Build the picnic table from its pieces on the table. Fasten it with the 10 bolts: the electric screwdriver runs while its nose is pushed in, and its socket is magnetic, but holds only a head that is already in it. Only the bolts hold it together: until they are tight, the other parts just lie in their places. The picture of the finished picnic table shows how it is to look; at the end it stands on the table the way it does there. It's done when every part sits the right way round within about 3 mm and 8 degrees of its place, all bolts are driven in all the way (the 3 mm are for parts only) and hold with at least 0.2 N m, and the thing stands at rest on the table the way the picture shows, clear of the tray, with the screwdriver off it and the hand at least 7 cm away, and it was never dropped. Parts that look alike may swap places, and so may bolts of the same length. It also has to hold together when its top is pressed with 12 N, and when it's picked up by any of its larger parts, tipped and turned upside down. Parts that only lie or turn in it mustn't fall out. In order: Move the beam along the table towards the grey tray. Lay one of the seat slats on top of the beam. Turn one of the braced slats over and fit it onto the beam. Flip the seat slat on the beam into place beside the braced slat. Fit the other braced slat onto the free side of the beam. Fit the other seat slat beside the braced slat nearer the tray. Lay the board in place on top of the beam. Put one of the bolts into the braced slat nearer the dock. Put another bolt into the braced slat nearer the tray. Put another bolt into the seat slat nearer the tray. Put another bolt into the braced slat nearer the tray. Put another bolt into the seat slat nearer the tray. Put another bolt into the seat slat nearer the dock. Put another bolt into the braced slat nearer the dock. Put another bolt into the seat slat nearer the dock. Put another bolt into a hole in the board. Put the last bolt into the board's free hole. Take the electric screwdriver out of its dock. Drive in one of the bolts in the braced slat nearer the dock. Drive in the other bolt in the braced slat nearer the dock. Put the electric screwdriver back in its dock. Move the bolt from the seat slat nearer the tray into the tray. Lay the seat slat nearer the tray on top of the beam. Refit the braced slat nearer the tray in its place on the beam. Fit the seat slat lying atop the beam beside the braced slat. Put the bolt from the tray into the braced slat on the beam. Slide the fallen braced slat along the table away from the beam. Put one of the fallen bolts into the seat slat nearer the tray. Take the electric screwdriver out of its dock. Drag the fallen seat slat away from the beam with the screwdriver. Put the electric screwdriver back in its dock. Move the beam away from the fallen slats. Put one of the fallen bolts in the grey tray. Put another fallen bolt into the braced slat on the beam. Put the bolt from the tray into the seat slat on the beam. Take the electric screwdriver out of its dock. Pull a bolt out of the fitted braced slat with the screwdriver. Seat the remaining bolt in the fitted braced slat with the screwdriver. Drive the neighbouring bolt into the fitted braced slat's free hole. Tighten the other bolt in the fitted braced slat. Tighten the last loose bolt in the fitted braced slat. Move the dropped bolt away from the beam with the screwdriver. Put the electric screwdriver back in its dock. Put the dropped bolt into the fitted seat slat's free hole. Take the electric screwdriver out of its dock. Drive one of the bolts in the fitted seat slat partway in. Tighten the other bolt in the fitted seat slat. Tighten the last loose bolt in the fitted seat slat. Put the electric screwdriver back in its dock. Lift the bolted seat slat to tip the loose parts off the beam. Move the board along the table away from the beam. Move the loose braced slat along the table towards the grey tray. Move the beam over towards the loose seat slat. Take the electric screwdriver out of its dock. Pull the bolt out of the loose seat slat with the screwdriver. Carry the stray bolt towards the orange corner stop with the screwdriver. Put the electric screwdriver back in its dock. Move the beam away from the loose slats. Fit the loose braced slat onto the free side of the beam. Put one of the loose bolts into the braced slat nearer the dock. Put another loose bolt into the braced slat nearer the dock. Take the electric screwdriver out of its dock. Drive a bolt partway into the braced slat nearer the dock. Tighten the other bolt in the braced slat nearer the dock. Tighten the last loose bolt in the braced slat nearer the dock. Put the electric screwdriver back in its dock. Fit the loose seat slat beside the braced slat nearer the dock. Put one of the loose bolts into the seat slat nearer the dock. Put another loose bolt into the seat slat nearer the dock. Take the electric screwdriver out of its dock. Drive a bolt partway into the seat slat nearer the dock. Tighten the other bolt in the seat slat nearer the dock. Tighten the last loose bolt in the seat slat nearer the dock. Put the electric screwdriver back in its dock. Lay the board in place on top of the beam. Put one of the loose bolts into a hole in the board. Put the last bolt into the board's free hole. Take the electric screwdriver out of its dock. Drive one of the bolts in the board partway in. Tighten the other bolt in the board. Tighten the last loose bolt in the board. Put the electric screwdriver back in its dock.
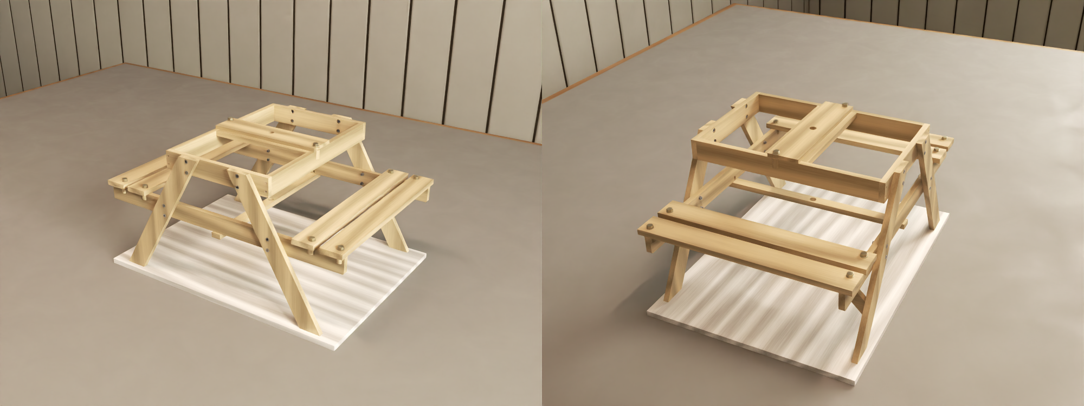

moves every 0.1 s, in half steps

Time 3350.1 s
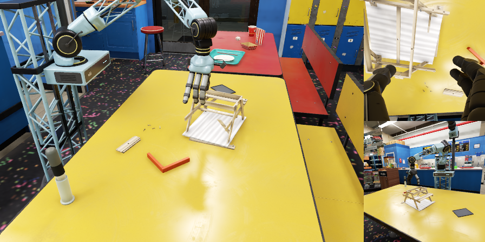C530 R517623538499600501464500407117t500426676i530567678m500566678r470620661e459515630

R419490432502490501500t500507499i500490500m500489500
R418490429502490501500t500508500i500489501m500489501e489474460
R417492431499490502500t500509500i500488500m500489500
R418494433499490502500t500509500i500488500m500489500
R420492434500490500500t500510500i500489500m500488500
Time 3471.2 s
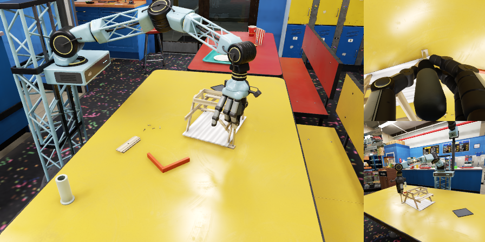C530 R553641514498600499427498432024t500478675i530518677m500526678r470595676e476550597

hold
hold
hold
hold
hold
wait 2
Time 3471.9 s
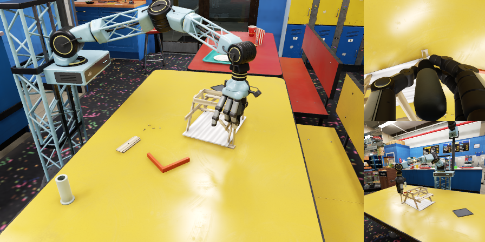C530 R553641514498600499427498432024t500478675i530518677m500526678r470595676e476550597

hold
hold
hold
hold
hold
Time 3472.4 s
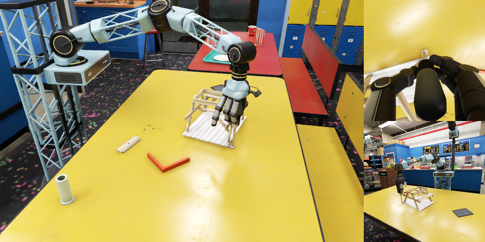C530 R553641514498600499427498432024t500478675i530518677m500526678r470595676e476550597

hold
hold
hold
hold
R499498502
hold
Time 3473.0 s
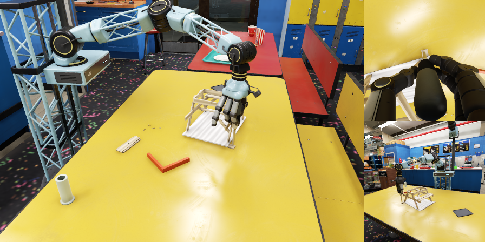C530 R553641514498600499427498432024t500478675i530518677m500526678r470595676e476550597

hold
hold
hold
hold
hold
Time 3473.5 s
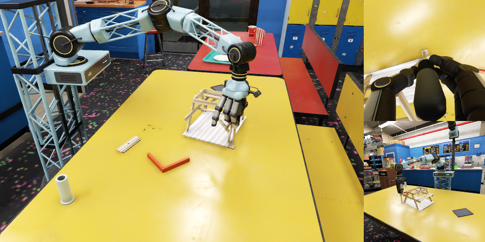C530 R553641514498600499427498432024t500478675i530518677m500526678r470595676e476550597

hold
hold
hold
hold
hold
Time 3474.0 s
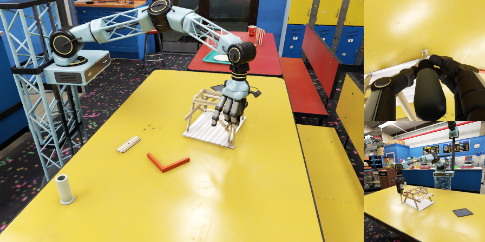C530 R553641514498600499427498432024t500478675i530518677m500526678r470595676e476550597

hold
hold
R498498499
hold
R500496500
